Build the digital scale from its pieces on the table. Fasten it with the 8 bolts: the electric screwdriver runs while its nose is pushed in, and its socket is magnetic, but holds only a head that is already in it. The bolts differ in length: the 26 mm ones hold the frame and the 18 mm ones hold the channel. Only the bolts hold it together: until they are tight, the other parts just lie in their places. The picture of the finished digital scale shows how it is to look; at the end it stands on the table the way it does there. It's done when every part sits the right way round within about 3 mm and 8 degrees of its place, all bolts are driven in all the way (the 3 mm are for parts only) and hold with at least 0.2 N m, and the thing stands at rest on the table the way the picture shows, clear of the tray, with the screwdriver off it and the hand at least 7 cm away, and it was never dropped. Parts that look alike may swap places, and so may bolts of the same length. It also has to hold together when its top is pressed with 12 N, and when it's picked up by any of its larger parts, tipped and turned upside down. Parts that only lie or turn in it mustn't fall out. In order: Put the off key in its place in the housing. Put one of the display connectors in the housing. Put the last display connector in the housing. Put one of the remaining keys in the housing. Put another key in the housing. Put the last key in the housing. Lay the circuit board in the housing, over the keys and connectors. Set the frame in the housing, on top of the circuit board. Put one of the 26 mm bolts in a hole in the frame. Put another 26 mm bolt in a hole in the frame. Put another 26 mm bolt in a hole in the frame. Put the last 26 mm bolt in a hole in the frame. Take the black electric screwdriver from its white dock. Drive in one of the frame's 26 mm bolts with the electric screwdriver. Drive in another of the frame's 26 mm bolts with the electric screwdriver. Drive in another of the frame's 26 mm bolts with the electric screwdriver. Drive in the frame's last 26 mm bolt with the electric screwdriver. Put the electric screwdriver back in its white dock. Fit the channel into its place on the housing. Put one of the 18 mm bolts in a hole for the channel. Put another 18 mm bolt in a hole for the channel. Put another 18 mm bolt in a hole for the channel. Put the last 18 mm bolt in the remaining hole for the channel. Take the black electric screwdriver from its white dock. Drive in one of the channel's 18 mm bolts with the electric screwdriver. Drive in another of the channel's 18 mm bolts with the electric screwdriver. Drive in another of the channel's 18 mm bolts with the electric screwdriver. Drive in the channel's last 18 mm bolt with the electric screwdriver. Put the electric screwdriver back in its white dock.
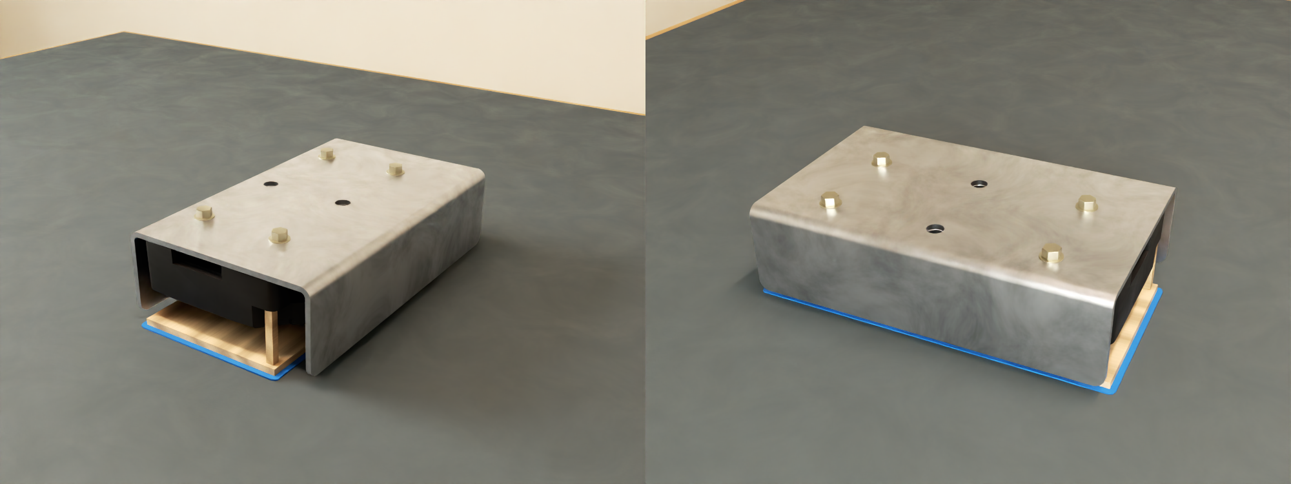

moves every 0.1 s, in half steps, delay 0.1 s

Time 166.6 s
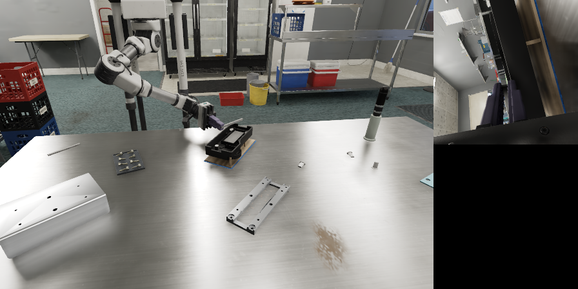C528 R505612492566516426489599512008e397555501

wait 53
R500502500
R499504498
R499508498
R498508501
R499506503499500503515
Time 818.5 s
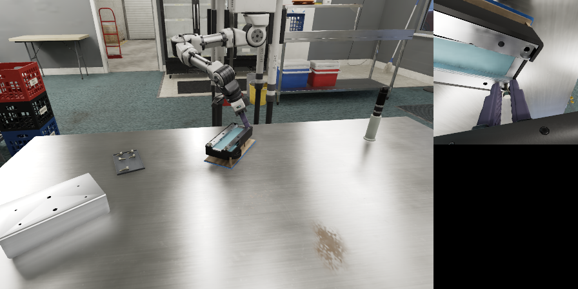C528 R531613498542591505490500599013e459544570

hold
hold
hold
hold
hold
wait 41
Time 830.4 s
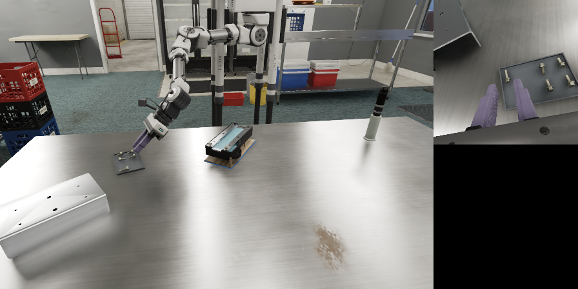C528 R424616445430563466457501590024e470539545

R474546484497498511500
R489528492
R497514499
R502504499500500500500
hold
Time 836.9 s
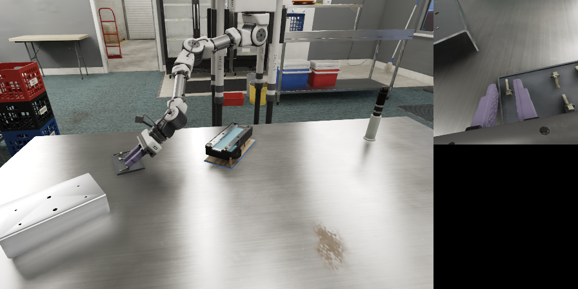C528 R419624442426557464456500590024e474546541

R494518497
R496514497
R498508496
R497506499500500500486
hold
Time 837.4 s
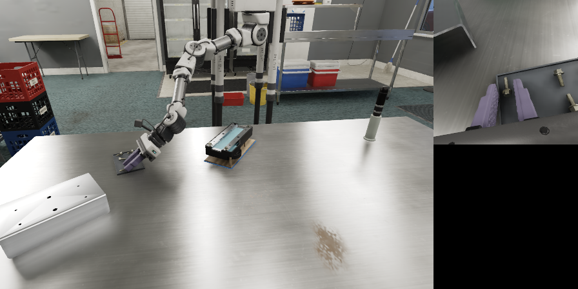C528 R418627441426557464456500590024e476549540

hold
hold
hold
hold
hold
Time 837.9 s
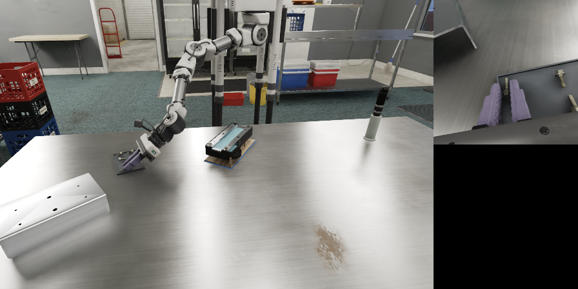C528 R418627441426557464456500590013e476549540

R501504502502500499496
R501504502500500500504
hold
hold
hold
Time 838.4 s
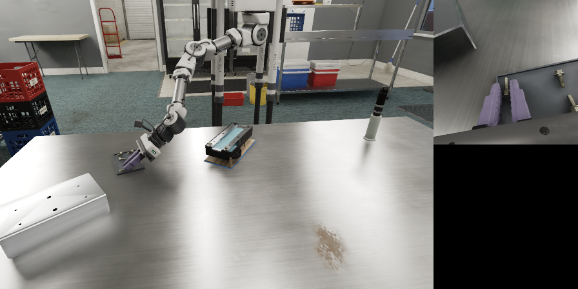C528 R418627441426557464456500590013e476549540

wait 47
R504490503503500496500
R509466504
R522440511506500490500
R538428521511498483500
R552422531517498476500e469414536
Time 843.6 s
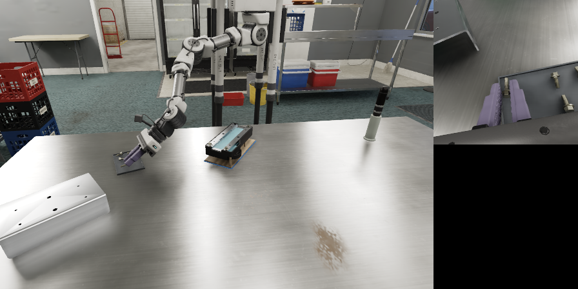C528 R421619443429562465456500590013e471539544

R561420538519498472500
R569426545519498468500
R579440552521496467500
R586454557521496467500e486444539
R592464560520496465500
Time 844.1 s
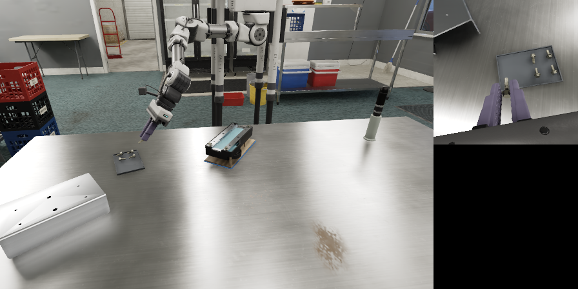C528 R439601454449582475453497588013e465521555

R596474563520496465500
R596484563520496465500e490480532
R595492561521496467500
R596498563519496468500
R598500562518496466500e491500525
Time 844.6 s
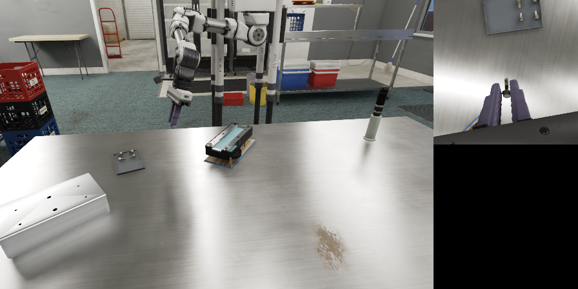C528 R463596470476596489448497586013e462516564

R596502563518496466500
R596502563518496466500
R598506564518496466500e490518521
R598508562516496467500
R599512561516496467500e490528516
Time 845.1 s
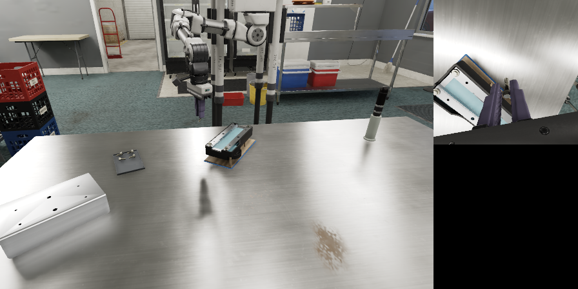C528 R488597487504600503445500583013e460519569

R597520560516496467500
R594528559518496466500e491544509
R587534554516498469500
R577536548513498473500
R554534535508498480500
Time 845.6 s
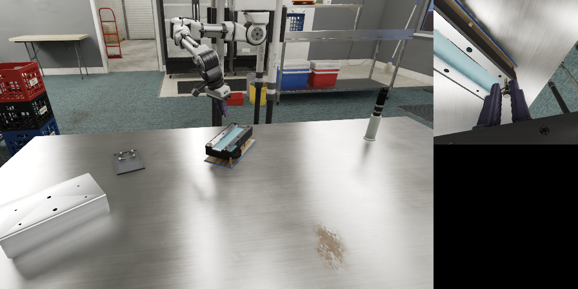C528 R511603501531593517443504582013e458530572

R530528518505498488500e500524500
R512522505
R504516503
hold
R498502501
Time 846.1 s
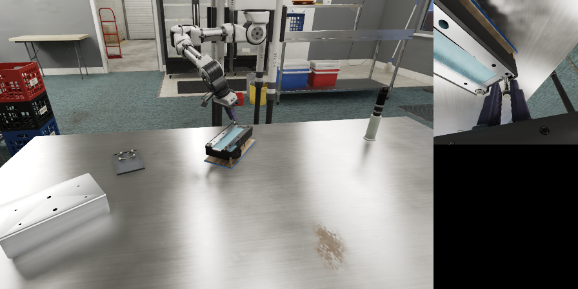C528 R517609505538590521442506581013e458534572

hold
hold
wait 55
R500502500498500501500
hold
R498506501
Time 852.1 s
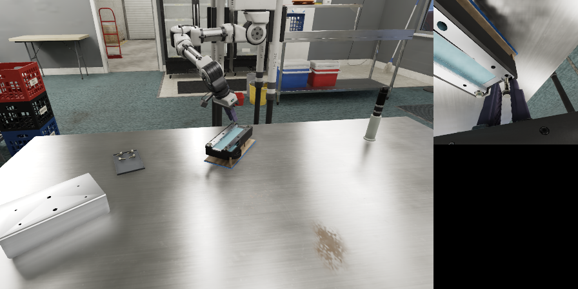C528 R517609505537591520442506581013e458534572

R498506501
R500506500
hold
R499502498
R499502498
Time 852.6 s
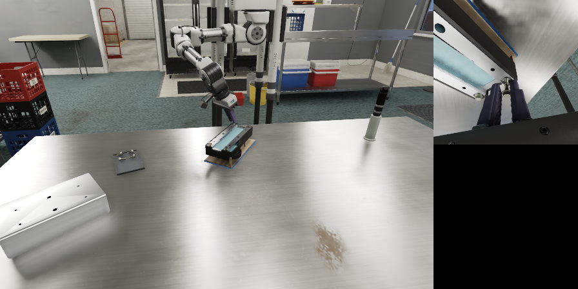C528 R517610505537591520442506581013e458535572

R500504500
hold
R498502501
hold
hold
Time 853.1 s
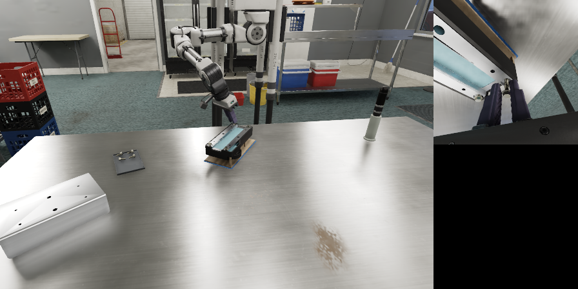C528 R517611505537591520442506581013e458535573

R499500498
hold
R501500497
R502500499
hold
R503500501
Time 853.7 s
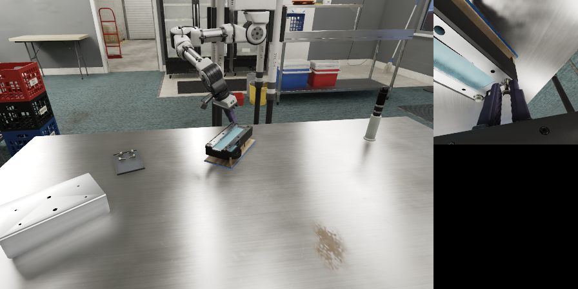C528 R517611505537591520442506581013e458535572

R501500502
hold
R499500503499498498500
hold
R498500501500500500500
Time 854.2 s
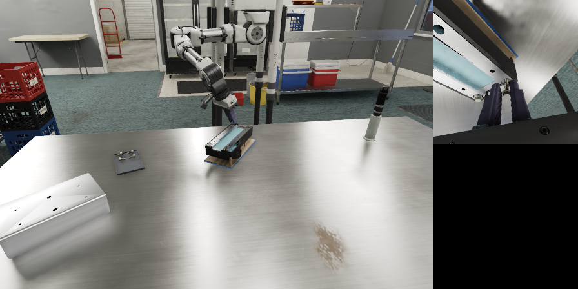C528 R517611505538591520442507581013e458536573

R500500500
hold
R500502500
R500506500
R500506500
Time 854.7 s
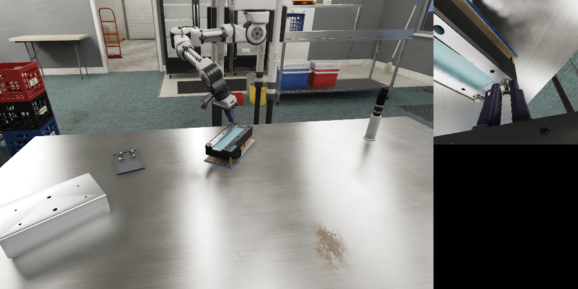C528 R517612505537591520442506581013e458536573

R500506500
R500506500
R502506499
R502504499
R500504500
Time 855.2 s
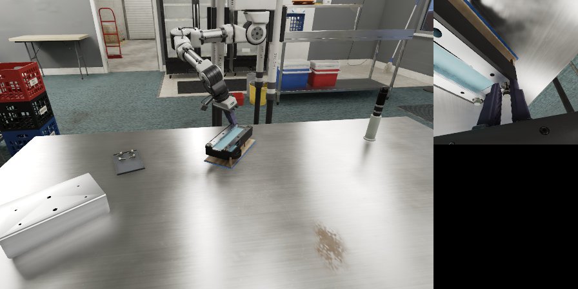C528 R517613505537591520442506581013e458537572

R500502500
hold
hold
hold
hold
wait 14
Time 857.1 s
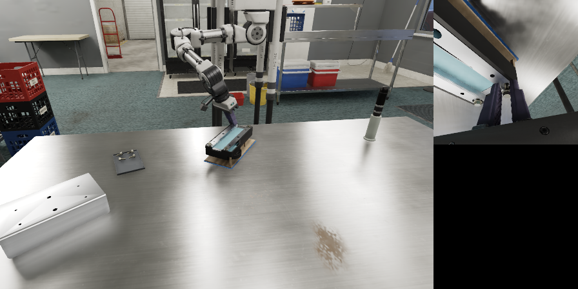C528 R517613505537591520442506581013e458537572

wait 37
R500500500500500500515
R500500500500500500508
hold
hold
hold
hold
hold
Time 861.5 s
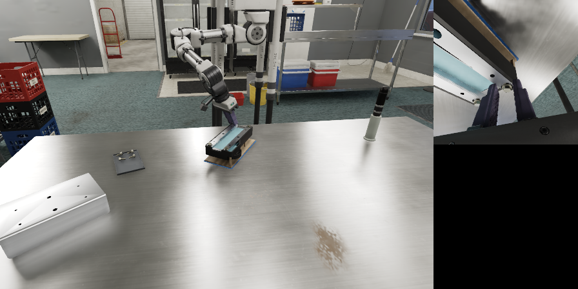C528 R517613505537591520442506581021e458537572

hold
hold
hold
hold
hold
